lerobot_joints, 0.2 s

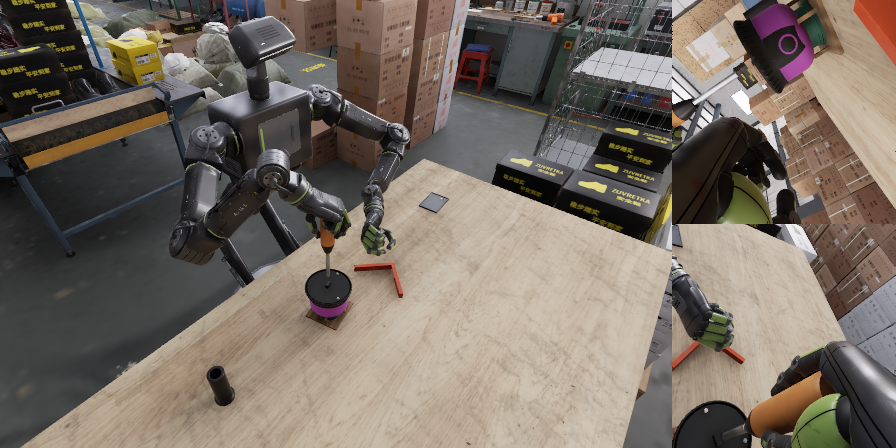R joints 65 42 -30 103 81 -97 -3, 486 -196 307, -1 2 -100, 64 77 1, 28, tips 15 24 124, 24 67 125, 6 67 125, -10 43 56, -21 41 51. L joints 59 39 -92 107 -43 -25 23, 540 0 138, 97 -17 -14, 17 98 -2, 2, tips 17 -35 106, 18 -60 108, 6 -44 74, -10 -40 66, -21 -39 59. Torso joints 388. Base. Camera 950 -673 884, -52 57 -64, 74 67 -1
{"right_j1.pos": 64.9, "right_j2.pos": 42.4, "right_j3.pos": -29.6, "right_j4.pos": 103.1, "right_j5.pos": 80.6, "right_j6.pos": -96.9, "right_j7.pos": -2.7, "right_grip.pos": 29, "right_thumb_x.pos": 14.6, "right_thumb_y.pos": 24.1, "right_thumb_z.pos": 124.2, "right_index_x.pos": 23.7, "right_index_y.pos": 67.0, "right_index_z.pos": 125.3, "right_middle_x.pos": 6.2, "right_middle_y.pos": 67.0, "right_middle_z.pos": 125.2, "right_ring_x.pos": -9.7, "right_ring_y.pos": 42.9, "right_ring_z.pos": 55.9, "right_little_x.pos": -21.5, "right_little_y.pos": 41.3, "right_little_z.pos": 51.1, "left_j1.pos": 59.2, "left_j2.pos": 38.7, "left_j3.pos": -91.6, "left_j4.pos": 106.8, "left_j5.pos": -42.9, "left_j6.pos": -25.1, "left_j7.pos": 22.7, "left_grip.pos": 2, "left_thumb_x.pos": 17.3, "left_thumb_y.pos": -34.5, "left_thumb_z.pos": 106.2, "left_index_x.pos": 18.3, "left_index_y.pos": -60.0, "left_index_z.pos": 108.3, "left_middle_x.pos": 5.9, "left_middle_y.pos": -43.7, "left_middle_z.pos": 73.8, "left_ring_x.pos": -9.8, "left_ring_y.pos": -40.3, "left_ring_z.pos": 65.8, "left_little_x.pos": -21.1, "left_little_y.pos": -39.5, "left_little_z.pos": 59.2, "t1.pos": 388.0, "forward.pos": 0.0, "left.pos": 0.0, "turn_left.pos": 0.0}

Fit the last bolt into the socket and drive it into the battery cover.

{"right_j1.pos": 65.6, "right_j2.pos": 41.7, "right_j3.pos": -30.1, "right_j4.pos": 103.3, "right_j5.pos": 80.2, "right_j6.pos": -97.3, "right_j7.pos": -1.9, "right_grip.pos": 14, "right_thumb_x.pos": 16.2, "right_thumb_y.pos": 45.0, "right_thumb_z.pos": 118.3, "right_index_x.pos": 22.2, "right_index_y.pos": 55.7, "right_index_z.pos": 121.9, "right_middle_x.pos": 6.1, "right_middle_y.pos": 57.8, "right_middle_z.pos": 122.2, "right_ring_x.pos": -9.8, "right_ring_y.pos": 43.1, "right_ring_z.pos": 55.7, "right_little_x.pos": -21.0, "right_little_y.pos": 40.6, "right_little_z.pos": 51.6, "left_j1.pos": 58.6, "left_j2.pos": 39.4, "left_j3.pos": -90.9, "left_j4.pos": 107.0, "left_j5.pos": -43.9, "left_j6.pos": -24.5, "left_j7.pos": 23.4, "left_grip.pos": 2, "left_thumb_x.pos": 17.2, "left_thumb_y.pos": -34.6, "left_thumb_z.pos": 106.2, "left_index_x.pos": 18.2, "left_index_y.pos": -59.8, "left_index_z.pos": 108.3, "left_middle_x.pos": 5.8, "left_middle_y.pos": -43.7, "left_middle_z.pos": 73.3, "left_ring_x.pos": -9.9, "left_ring_y.pos": -40.3, "left_ring_z.pos": 65.6, "left_little_x.pos": -20.9, "left_little_y.pos": -39.5, "left_little_z.pos": 59.3, "t1.pos": 388.0, "forward.pos": 0.0, "left.pos": 19.9, "turn_left.pos": 0.0}
